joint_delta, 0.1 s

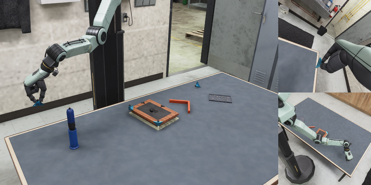R joints 59 38 58 -31 -76 53, 359 -647 213, -7 4 -100, -36 -93 -1, 0, tips 19 43 149, 21 70 151, 9 54 76, -13 52 68. Torso joints 791. Base. Camera 1615 -898 836, -74 51 -44, 56 83 1

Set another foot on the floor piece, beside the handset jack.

R501487495498528510499t501507498i501493498m500500500r500500500 T528 B500500500
